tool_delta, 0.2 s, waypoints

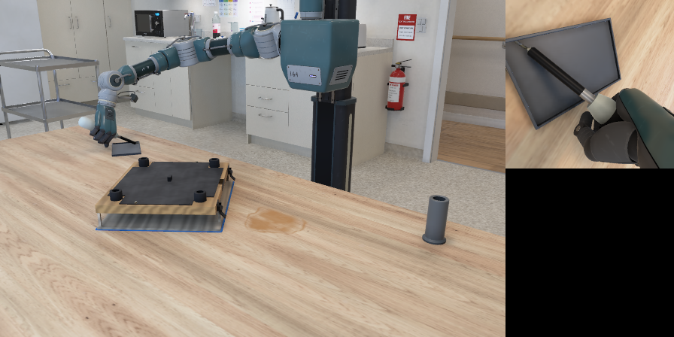R -540 451 1592, -59 80 11, 48 46 -75, 0, tips 35 65 102, 20 38 67, 5 37 67, -10 33 63, -22 32 59. Base. Camera 472, 0 32 95, 100 1 0

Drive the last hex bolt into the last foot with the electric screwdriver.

R498509495497495493500t499502499i500508490m500508493r499509492l500508489 B500500500
